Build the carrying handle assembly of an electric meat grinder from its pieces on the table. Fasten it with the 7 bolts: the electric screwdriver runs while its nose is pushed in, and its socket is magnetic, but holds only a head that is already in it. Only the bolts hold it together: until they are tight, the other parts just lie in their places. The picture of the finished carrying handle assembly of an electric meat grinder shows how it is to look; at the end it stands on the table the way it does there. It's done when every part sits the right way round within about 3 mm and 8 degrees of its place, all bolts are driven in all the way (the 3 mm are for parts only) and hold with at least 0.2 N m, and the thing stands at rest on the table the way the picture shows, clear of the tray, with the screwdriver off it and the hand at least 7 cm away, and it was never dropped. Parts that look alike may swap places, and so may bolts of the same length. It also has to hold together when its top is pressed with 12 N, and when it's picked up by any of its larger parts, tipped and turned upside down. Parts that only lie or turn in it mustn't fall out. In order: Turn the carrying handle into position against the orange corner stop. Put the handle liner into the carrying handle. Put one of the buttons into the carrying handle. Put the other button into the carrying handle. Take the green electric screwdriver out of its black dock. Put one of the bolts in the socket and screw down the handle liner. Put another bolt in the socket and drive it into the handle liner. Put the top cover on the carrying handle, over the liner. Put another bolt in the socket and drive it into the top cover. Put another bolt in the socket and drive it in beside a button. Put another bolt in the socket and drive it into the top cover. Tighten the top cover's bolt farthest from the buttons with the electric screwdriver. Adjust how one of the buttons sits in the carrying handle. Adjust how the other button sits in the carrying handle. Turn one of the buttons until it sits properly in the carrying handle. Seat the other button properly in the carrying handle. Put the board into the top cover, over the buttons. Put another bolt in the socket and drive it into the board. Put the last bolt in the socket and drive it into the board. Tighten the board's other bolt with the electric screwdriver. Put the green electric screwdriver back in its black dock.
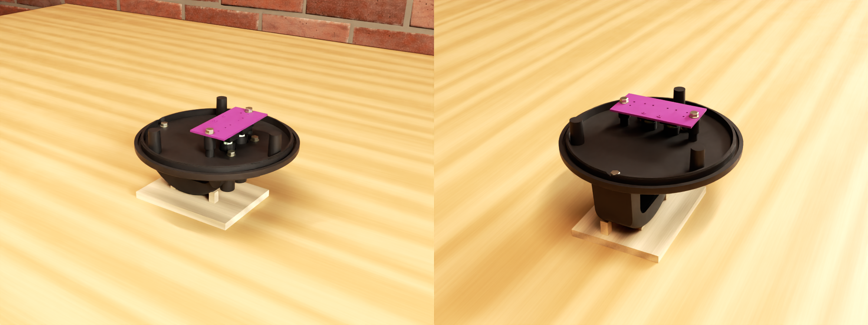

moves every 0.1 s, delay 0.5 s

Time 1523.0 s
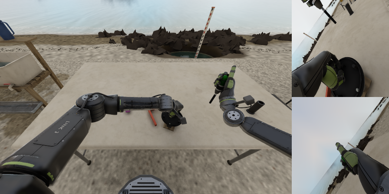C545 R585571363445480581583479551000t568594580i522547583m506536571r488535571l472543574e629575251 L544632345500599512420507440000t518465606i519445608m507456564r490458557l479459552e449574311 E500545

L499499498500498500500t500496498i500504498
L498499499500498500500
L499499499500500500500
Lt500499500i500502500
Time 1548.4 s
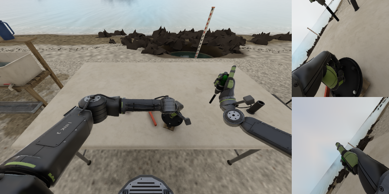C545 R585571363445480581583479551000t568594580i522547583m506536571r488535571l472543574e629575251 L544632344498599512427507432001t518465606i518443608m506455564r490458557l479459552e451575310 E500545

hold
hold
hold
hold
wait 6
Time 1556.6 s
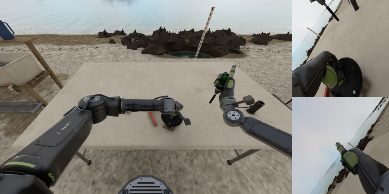C545 R585571363445480581583479551000t568594580i522547583m506536571r488535571l472543574e629575251 L543632344498599512427507432001t517466606i518444608m506455564r490458557l479459552e451575310 E500545

Lt500499500
Lt500498500
Li500501500
Li500502500
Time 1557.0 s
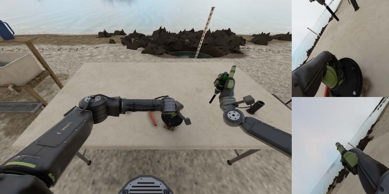C545 R585571363445480581583479551000t568594580i522547583m506536571r488535571l472543574e629575251 L544633344498599512427507432000t518462605i519448605m506455564r490458557l479459552e451575310 E500545

hold
Lt500498500
Li500502499
hold
hold
Lt501498499
hold
Li500503500
hold
hold
Lt500497499i500503499
hold
Lt500496498
Li501503498
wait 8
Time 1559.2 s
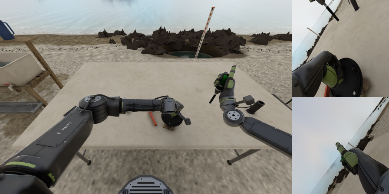C545 R585571363445480581583479551000t568594580i522547583m506536571r488535571l472543574e629575251 L544633344498599512427507432000t517460606i520449607m506455564r490458557l479459552e451575310 E500545

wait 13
L498499498
L497499498
L497499498
hold
hold
hold
hold
hold
hold
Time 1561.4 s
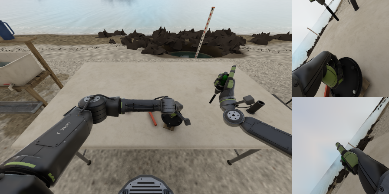C545 R585571363445480581583479551000t568594580i522547583m506536571r488535571l472543574e629575251 L543633344498599512427507432000t517460606i520449607m506455564r490458557l479459552e451575310 E500545

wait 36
L499498499
hold
L499497499
hold
hold
hold
hold
hold
hold
L499498499
Lt501497499i500502499m500500501l500500501
Lt500501500i499497500m500501504r500501503l501501502
Lt500506501i499491501m500500506r500501504l501501505
Lt500508501i498490500m500502506r500501507l500501504
Lt500506500m500502505
Lt500503500m500501504r500501504l500500502
Lr500500502
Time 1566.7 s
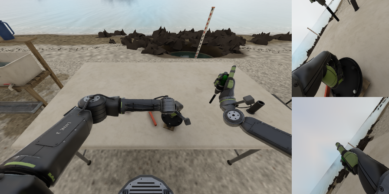C545 R585571363445480581583479551000t568594580i522547583m506536571r488535571l472543574e629575251 L543632344498599512427507432000t518460606i520449607m506455565r490458558l478459552e450575310 E500545

Lr500500501l500500502
Lm500499501
hold
hold
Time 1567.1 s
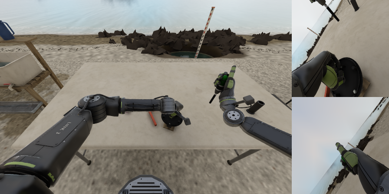C545 R585571363445480581583479551000t568594580i522547583m506536571r488535571l472543574e629575251 L543632344498599512427507432004t517467606i518439607m506458572r490459565l478461557e450575310 E500545

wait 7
L499499499500499500500
L499499499499495499500
L499498500498490498500
L499498500498486498500
L499498499498484497500
L499499499498483497500
L499499500498483497500
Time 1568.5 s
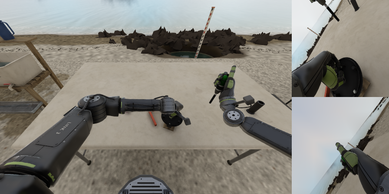C545 R585571363445480581583479551000t568594580i522547583m506536571r488535571l472543574e629575251 L543632344498599512428507431005t517468606i518438608m506457574r490460566l478461559e451575310 E500545

L499499500499485497500
L499498499499488497500
L499498499500493498500
L499499499500497500500
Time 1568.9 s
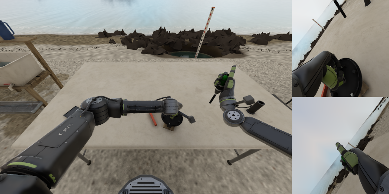C545 R585571363445480581583479551000t568594580i522547583m506536571r488535571l472543574e629575251 L543632344500600508444507417005t517468606i518438608m506457574r490460566l478461559e454578309 E500545

Le503496501
hold
hold
hold
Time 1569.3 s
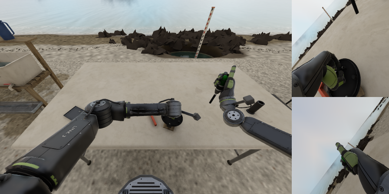C545 R585571363445480581583479551000t568594580i522547583m506536571r488535571l472543574e629575251 L544632344503600506462507408005t517468606i518438608m506457574r490460566l478461559e456580308 E500545

hold
hold
hold
hold
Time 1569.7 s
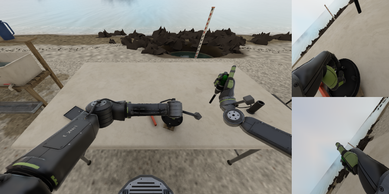C545 R585571363445480581583479551000t568594580i522547583m506536571r488535571l472543574e629575251 L543632344502600506463507407005t517468606i518438607m506457574r490460566l478461559e456579308 E500545

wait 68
L499500499
L499501499
L499501499
L499501499
L498501499
L498501500
Li500500501
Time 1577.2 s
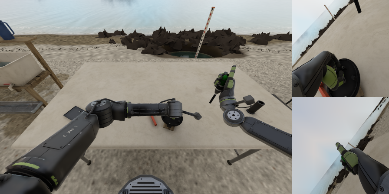C545 R585571363445480581583479551000t568594580i522547583m506536571r488535571l472543574e629575251 L544632344502600506463507407005t517468606i518438607m506457574r490460566l478461559e456579308 E500545

L499500499
hold
hold
hold
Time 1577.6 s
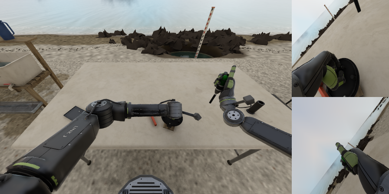C545 R585571363445480581583479551000t568594580i522547583m506536571r488535571l472543574e629575251 L543633344502600506463507407005t517468606i518438607m506457574r490460566l478461559e456580308 E500545

hold
hold
Li500500499
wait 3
Li500500501
L499498499
hold
hold
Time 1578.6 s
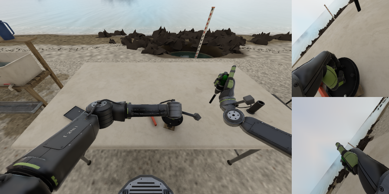C545 R585571363445480581583479551000t568594580i522547583m506536571r488535571l472543574e629575251 L543633344502600506463507407005t517468607i518438608m506457574r490460566l478461559e456580308 E500545

hold
hold
hold
hold
hold
Li499500499
hold
hold
hold
Li500500501
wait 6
Li500501499
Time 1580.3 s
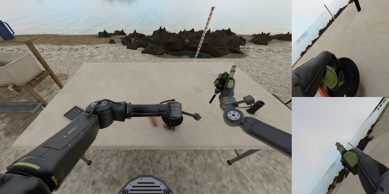C545 R585571363445480581583479551000t568594580i522547583m506536571r488535571l472543574e629575251 L543633344502600506464507407006t517468607i518438608m506457574r490460566l478461559e456580308 E500545

hold
hold
hold
hold
Li500500501
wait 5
Li500500499
L499499500
L500499501
hold
Li500500501
L499498499
hold
hold
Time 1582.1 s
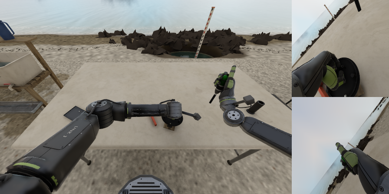C545 R585571363445480581583479551000t568594580i522547583m506536571r488535571l472543574e629575251 L543633344502600506464507407005t517468607i518439607m506457574r490460566l478461559e457580308 E500545

hold
hold
hold
hold
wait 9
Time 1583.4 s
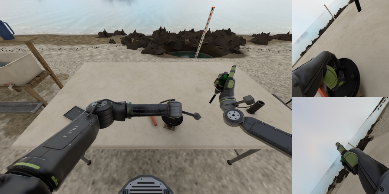C545 R585571363445480581583479551000t568594580i522547583m506536571r488535571l472543574e629575251 L544633345502600506464507407005t517468607i518438608m506457574r490460566l478461559e457580308 E500545

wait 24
Lt500495500i500505500
hold
Li500505500
Lt500502500
Lt501500498i501503498m500500499r500500499
Lt501498497i501504497m500500497r500500497l501500498
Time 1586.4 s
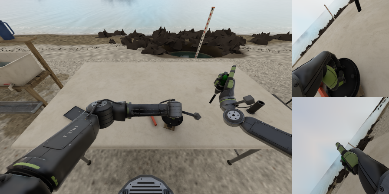C545 R585571363445480581583479551000t568594580i522547583m506536571r488535571l472543574e629575251 L544633345502600506464507407004t517467607i518440608m506457574r490460566l478461559e457580308 E500545

hold
Lt500496498i501504498m500500497r500500497l501500497
Lt500496499m500500497r500500497
Lm500500497l500500498
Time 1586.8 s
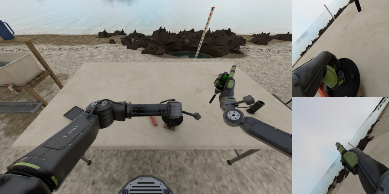C545 R585571363445480581583479551000t568594580i522547583m506536571r488535571l472543574e629575251 L544633345502600506464507407001t517466607i518443608m506457574r490460566l478461559e457580308 E500545

Lm500500497r500500497l500500498
Lm500500497l500500498
Lm500500497r500499498l500499498
Lr500499498
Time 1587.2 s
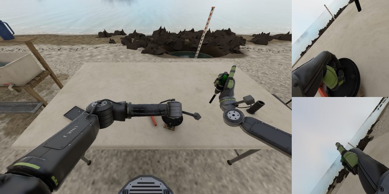C545 R585571363445480581583479551000t568594580i522547583m506536571r488535571l472543574e629575251 L544633345502600506464507407001t518465606i519443608m506456570r490460562l479460556e457580308 E500545

Lm500499498l500499499
Lr500499499l500499499
hold
hold
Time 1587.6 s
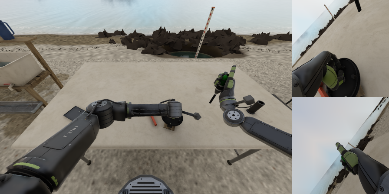C545 R585571363445480581583479551000t568594580i522547583m506536571r488535571l472543574e629575251 L544633345502600506464507407000t518465606i519443608m506456566r490459559l479460553e457580308 E500545

L499498499
L499497499
hold
L499497499
L499497499
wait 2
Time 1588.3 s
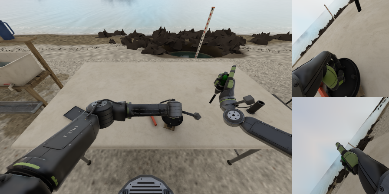C545 R585571363445480581583479551000t568594580i522547583m506536571r488535571l472543574e629575251 L544633345502600506463506407001t518465606i519443608m506455564r490458558l478459552e457580308 E500545

hold
hold
hold
hold
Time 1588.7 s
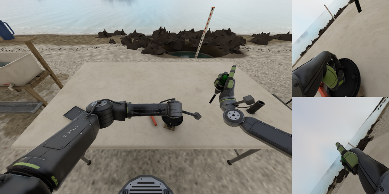C545 R585571363445480581583479551000t568594580i522547583m506536571r488535571l472543574e629575251 L544632345502600506464507407001t518465606i519443608m506455564r490458558l478459552e457579308 E500545

hold
hold
Li500504498
hold
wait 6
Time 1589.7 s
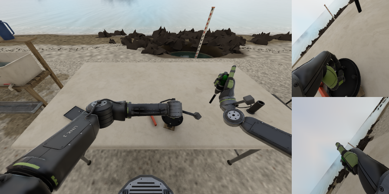C545 R585571363445480581583479551000t568594580i522547583m506536571r488535571l472543574e629575251 L544632345502600506464507407001t518465606i519443608m506455564r490458558l478459552e457579308 E500545

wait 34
L500499500
L500498501
hold
hold
hold
hold
hold
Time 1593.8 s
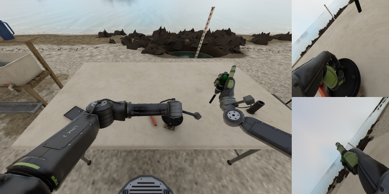C545 R585571363445480581583479551000t568594580i522547583m506536571r488535571l472543574e629575251 L544632345502600506464507407001t518465606i518443608m506455564r490458558l478459552e457579308 E500545

hold
hold
hold
hold
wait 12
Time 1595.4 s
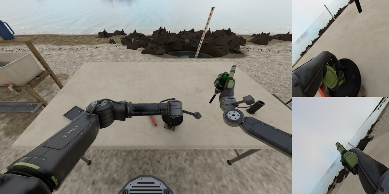C545 R585571363445480581583479551000t568594580i522547583m506536571r488535571l472543574e629575251 L544632345502600506464507407001t518465606i518443608m506455564r490458558l478459552e457579308 E500545

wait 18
L499499499
hold
L498499498
hold
L498499498
Lt500496498
hold
hold
hold
hold
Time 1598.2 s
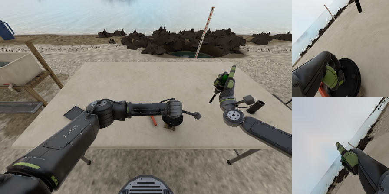C545 R585571363445480581583479551000t568594580i522547583m506536571r488535571l472543574e629575251 L543632345502600506464507407001t518465606i518443608m506455564r490458558l478459552e456579308 E500545

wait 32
L500499499
hold
L500499500
hold
hold
hold
hold
L500498499
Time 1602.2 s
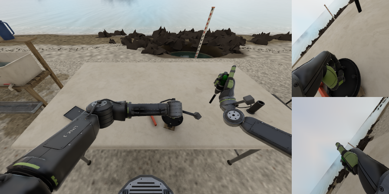C545 R585571363445480581583479551000t568594580i522547583m506536571r488535571l472543574e629575251 L544632345502600506464507407001t518465606i518444608m506455564r490458558l478459552e457580308 E500545

hold
hold
hold
hold
hold
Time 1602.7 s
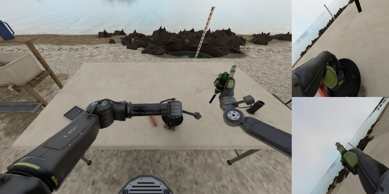C545 R585571363445480581583479551000t568594580i522547583m506536571r488535571l472543574e629575251 L544632345502600506463507407001t517465606i518444608m506455564r490458558l478459552e457580308 E500545

hold
hold
hold
hold
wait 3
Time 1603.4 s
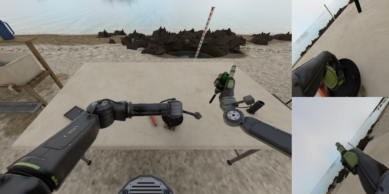C545 R585571363445480581583479551000t568594580i522547583m506536571r488535571l472543574e629575251 L544632345502600506464507407001t517465606i518443608m506455564r490458558l478459552e457580308 E500545

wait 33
L499499499
hold
L498499498
hold
L499499498
hold
hold
hold
hold
hold
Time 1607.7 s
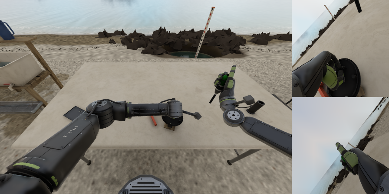C545 R585571363445480581583479551000t568594580i522547583m506536571r488535571l472543574e629575251 L544632345502600506464507407001t517465606i518443608m506455564r490458558l478459552e457580308 E500545

hold
hold
hold
hold
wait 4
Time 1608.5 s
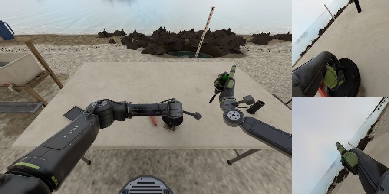C545 R585571363445480581583479551000t568594580i522547583m506536571r488535571l472543574e629575251 L544632344502600506464507407001t517465606i518443608m506455564r490458558l478459552e457580308 E500545

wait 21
L499499499500499500500
L499499499500497500500
L498498499500497500500
L498498499500497500500
L498498499500497499500
L499499499500497499500
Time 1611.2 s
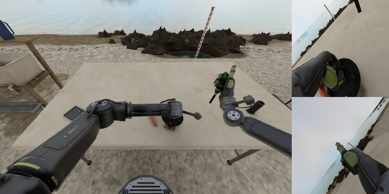C545 R585571363445480581583479551000t568594580i522547583m506536571r488535571l472543574e629575251 L544632345502600506464506407001t517465606i518443608m506455564r490458558l478459552e457580308 E500545

L499499499500497500500
L499499499501497500500
L499499499501497500500
L499499499500497500500
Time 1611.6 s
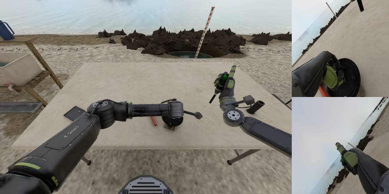C545 R585571363445480581583479551000t568594580i522547583m506536571r488535571l472543574e629575251 L544632344502600506468506405001t517465606i518443608m506455564r490458558l478459552e458580308 E500545

hold
Lt501496497
hold
hold
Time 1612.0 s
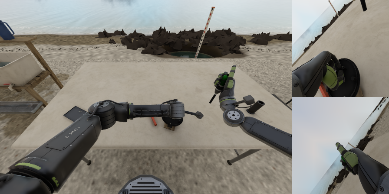C545 R585571363445480581583479551000t568594580i522547583m506536571r488535571l472543574e629575251 L544632345502600507473507404001t517465606i518443608m506455564r490458558l478459552e459580307 E500545

Lt501496498
hold
hold
hold
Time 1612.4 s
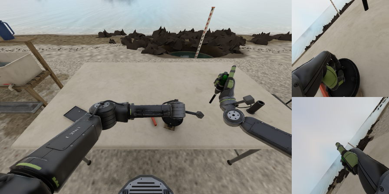C545 R585571363445480581583479551000t568594580i522547583m506536571r488535571l472543574e629575251 L544632345502600507474507404001t518465606i519444608m506455564r490458558l478459552e459581307 E500545

hold
hold
hold
hold
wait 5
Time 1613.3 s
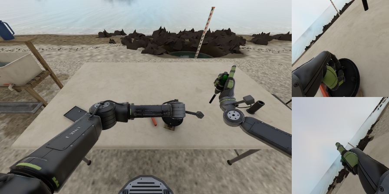C545 R585571363445480581583479551000t568594580i522547583m506536571r488535571l472543574e629575251 L544632345502600507474507404001t518465606i519444608m506455564r490458558l478459552e459581307 E500545

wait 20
L500499500
hold
L500499500
L500499500
L499499500
hold
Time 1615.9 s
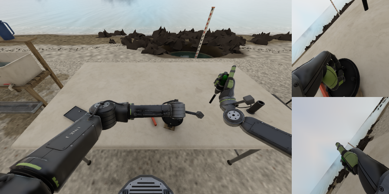C545 R585571363445480581583479551000t568594580i522547583m506536571r488535571l472543574e629575251 L544632345502600507474507404001t518465606i519444608m506455564r490458558l478459552e459581307 E500545

Lt500497499
hold
hold
hold
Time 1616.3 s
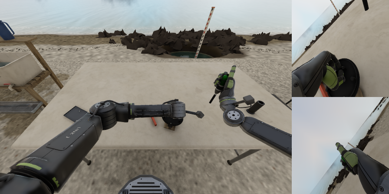C545 R585571363445480581583479551000t568594580i522547583m506536571r488535571l472543574e629575251 L544632345502600506474507404001t518465606i518443608m506455564r490458558l478459552e460581307 E500545

hold
hold
hold
hold
